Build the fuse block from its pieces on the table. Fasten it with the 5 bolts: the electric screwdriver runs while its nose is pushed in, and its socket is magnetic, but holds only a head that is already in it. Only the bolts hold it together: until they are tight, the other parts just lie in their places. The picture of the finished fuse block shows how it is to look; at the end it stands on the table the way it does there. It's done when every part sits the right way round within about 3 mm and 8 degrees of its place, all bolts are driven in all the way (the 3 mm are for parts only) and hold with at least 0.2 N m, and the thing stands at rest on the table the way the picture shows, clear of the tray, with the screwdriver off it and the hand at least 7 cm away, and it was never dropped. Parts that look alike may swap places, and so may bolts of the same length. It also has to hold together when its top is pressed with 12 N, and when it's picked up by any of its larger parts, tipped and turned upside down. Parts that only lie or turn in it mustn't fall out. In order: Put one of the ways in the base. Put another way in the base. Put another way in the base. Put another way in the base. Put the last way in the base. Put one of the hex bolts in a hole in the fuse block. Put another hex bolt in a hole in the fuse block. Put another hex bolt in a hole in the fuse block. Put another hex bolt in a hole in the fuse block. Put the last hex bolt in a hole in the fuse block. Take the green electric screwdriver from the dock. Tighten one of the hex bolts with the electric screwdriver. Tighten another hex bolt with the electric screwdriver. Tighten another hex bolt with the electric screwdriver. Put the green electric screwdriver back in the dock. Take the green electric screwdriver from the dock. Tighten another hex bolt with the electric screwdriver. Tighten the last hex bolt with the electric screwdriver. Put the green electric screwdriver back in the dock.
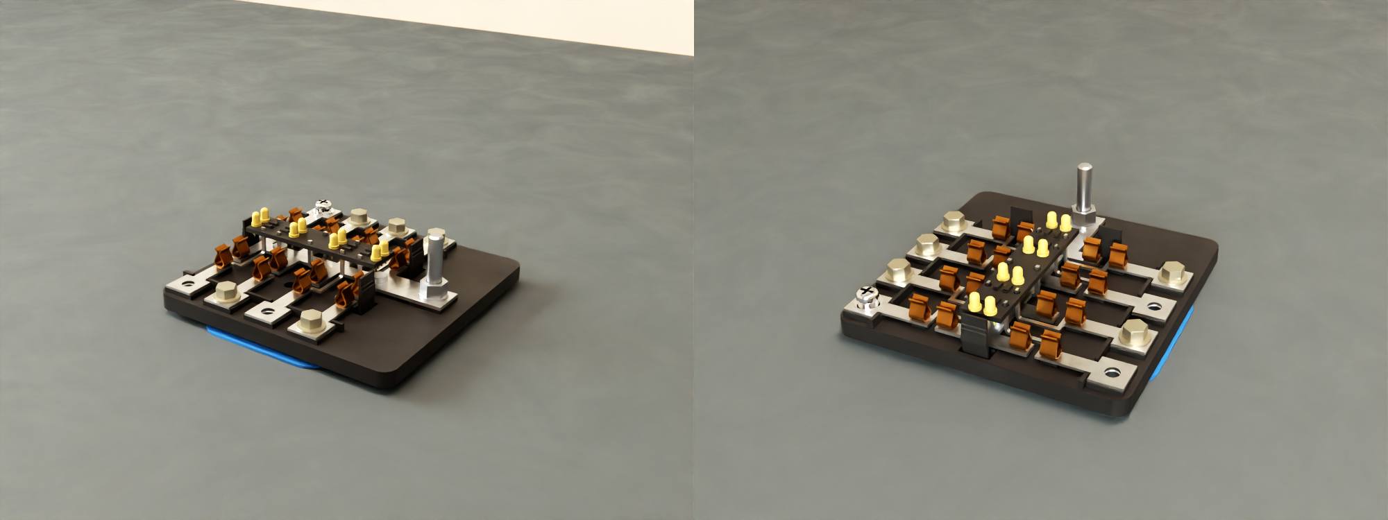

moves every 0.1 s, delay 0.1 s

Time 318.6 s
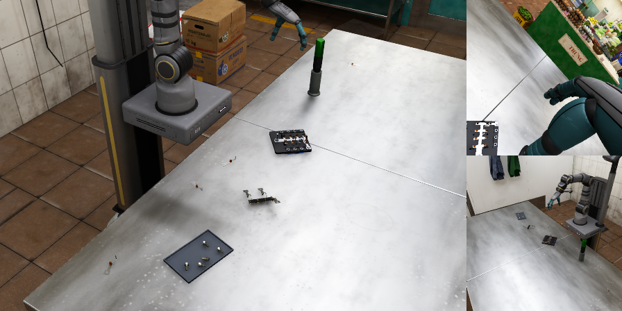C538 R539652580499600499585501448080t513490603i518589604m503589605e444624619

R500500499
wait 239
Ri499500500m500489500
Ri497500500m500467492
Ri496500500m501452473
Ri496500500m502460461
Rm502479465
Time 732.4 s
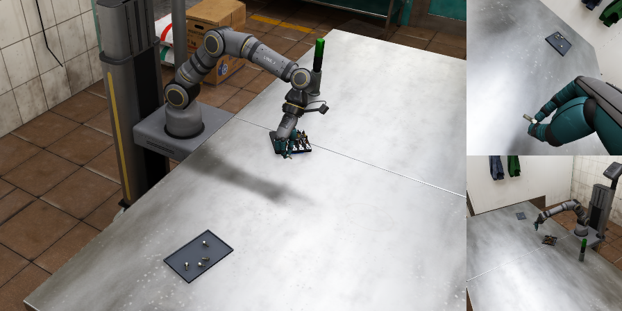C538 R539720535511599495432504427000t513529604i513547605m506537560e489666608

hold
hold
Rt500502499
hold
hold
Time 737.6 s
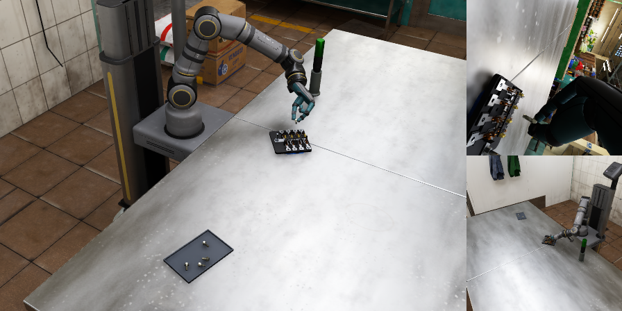C538 R552719583456551426586499449000t513529604i513547606m506537560e478658626

R502510508496491503500
R501511504498495502500
R500510501
R500506500
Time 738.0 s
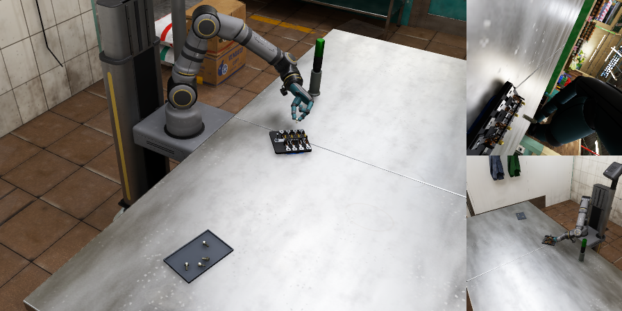C538 R553722586464543417592500460000t513529604i513547606m506537560e477658627

hold
hold
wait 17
Rt499501500
hold
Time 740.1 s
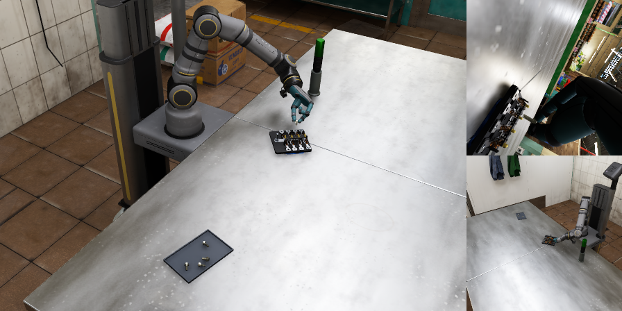C538 R553723587464543417592500461000t513529604i513547606m506537560e478658627

hold
Rt500502499
hold
hold
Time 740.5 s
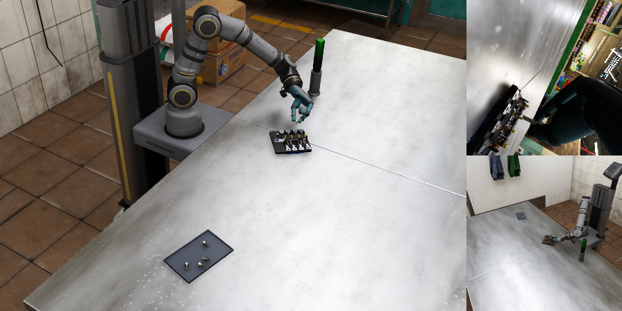C538 R553723587464543417592500461000t512529604i513547606m506537560e478658627

hold
hold
hold
Rt501502500
hold
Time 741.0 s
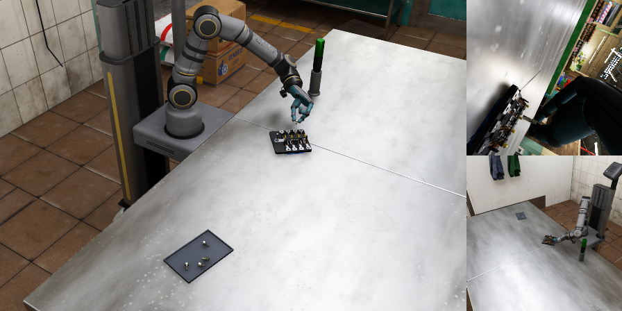C538 R553723587464543417592500461000t512529604i513547606m506537560e478658627

hold
hold
hold
hold
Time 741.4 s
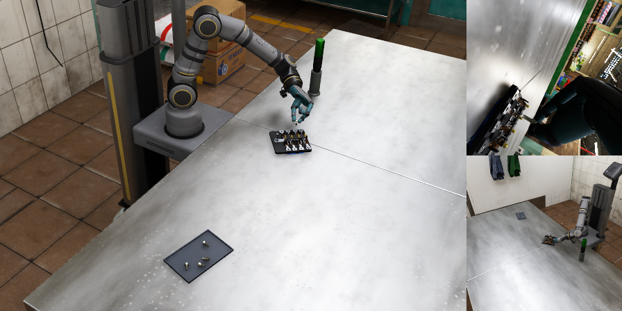C538 R553723587464543417592500461000t513529604i513547606m506537560e478658627

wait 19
R500502499
R500505499
R500509499
R499511499
R499511499
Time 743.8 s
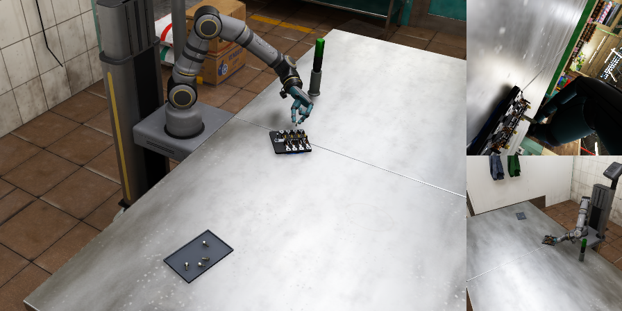C538 R553725587464543417592500461000t513529604i513547606m506537560e479659627

R500509499
R500506499
hold
hold
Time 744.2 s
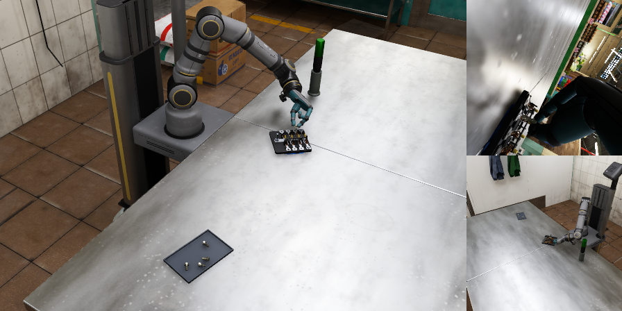C538 R553728587464543417592500461000t513529604i513547606m506537560e480659627

hold
R500500500
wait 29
R499500499
hold
hold
hold
hold
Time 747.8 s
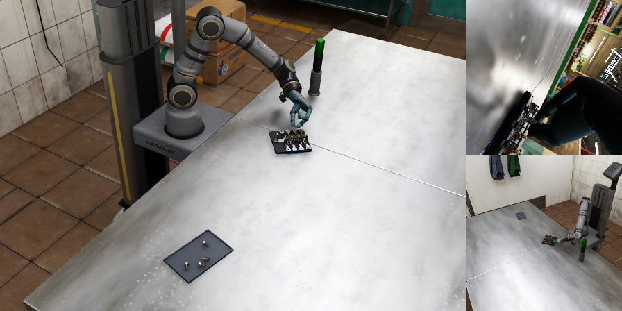C538 R553728587464543417592500461000t513529604i513547606m506537560e480659628

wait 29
R500501499
R499505499
R499507499
R499507499
R499504499
R499502499
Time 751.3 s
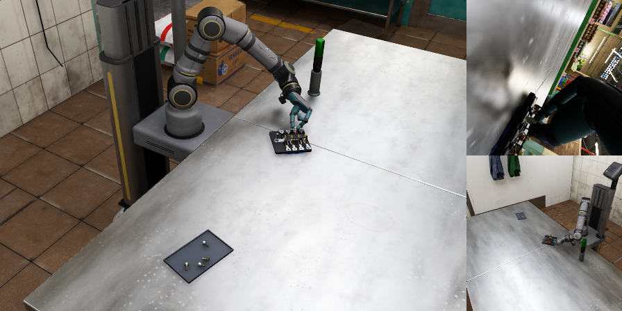C538 R552730587464543417592500461000t513529604i513547606m506537560e481660628

R499501499
R500501500
hold
hold
